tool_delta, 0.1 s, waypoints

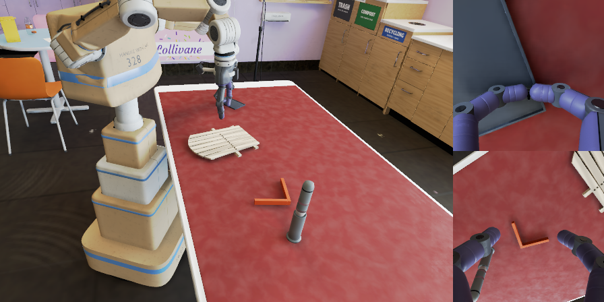R 21 419 868, 6 100 6, 25 -7 97, 64, tips 0 -40 146, 0 41 146. L 20 754 1638, -13 99 -7, -85 -15 -50, 1, tips 0 10 129, 0 -8 131. Base. Camera 758, 3 56 83, 100 -6 0

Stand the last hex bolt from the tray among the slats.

R500500500501500500501t500500500i500500500 L500500499501500500499t500497499i500506497 B500500500
